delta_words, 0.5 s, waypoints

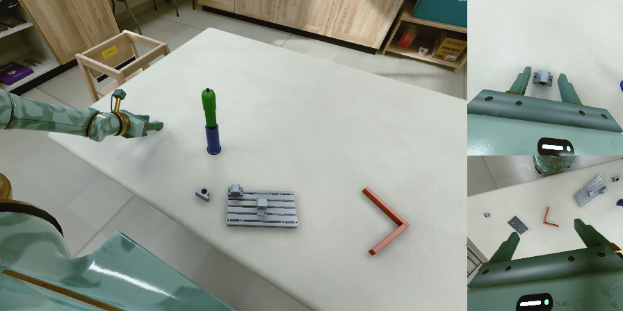R 306 120 89, 0 100 1, -87 0 50, 110. L -279 554 577, 42 60 68, 85 0 -52, 54. Base. Camera 587, 0 79 61, 100 0 0

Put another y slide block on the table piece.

R right 0 L down 16
